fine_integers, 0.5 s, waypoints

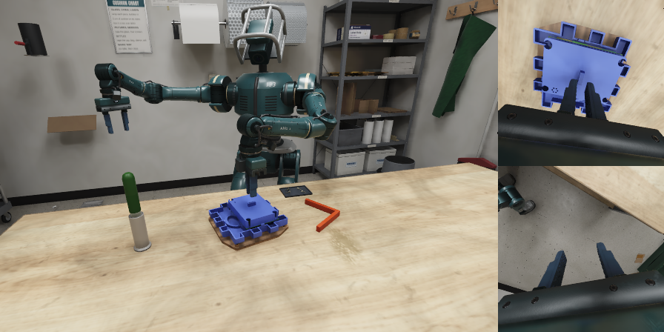R 487 -462 268, 0 0 -100, 95 -32 0, 52. L 576 112 114, 0 0 -100, 72 69 0, 15. Base. Camera 1247 337 466, -89 -30 -35, -32 95 -2
48746,-46217,26762,-25551,-18249,-52,5164,57564,11220,11372,12328,28864,6,1489,0,0,0

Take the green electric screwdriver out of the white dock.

48734,-46214,26738,-25543,-18260,-48,5164,57565,11218,11380,12324,28855,-15,1489,400,-2356,864
